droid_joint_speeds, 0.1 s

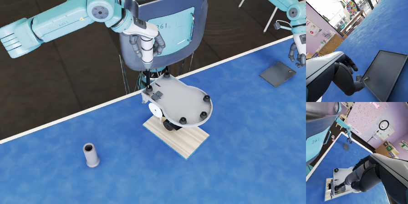R joints 100 73 -57 133 120 -74 -3, 331 -190 361, -2 6 -100, 35 94 5, 27, tips 8 27 124, 25 68 125, 7 71 125. L joints -33 54 35 107 74 -46 -19, 372 507 52, 8 -2 -100, -99 15 -8, 6, tips 18 -32 107, 18 -62 108, 6 -43 74. Torso joints 271. Base. Camera 963 -477 980, -56 28 -78, 44 90 0

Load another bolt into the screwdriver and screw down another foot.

[-0.03, 0.02, -0.01, 0.02, -0.02, 0.02, -0.01, 0.88, 0.000, 0.000, 0.000, 0.000, 0.000, 0.000, 0.000, 0.000, 0.000, 0.00, 0.00, 0.00, 0.00, 0.00, 0.00, 0.00, 0.94, 0.000, 0.000, 0.000, 0.000, 0.000, 0.000, 0.000, 0.000, 0.000, 0.000, 0.000, 0.000, 0.00]
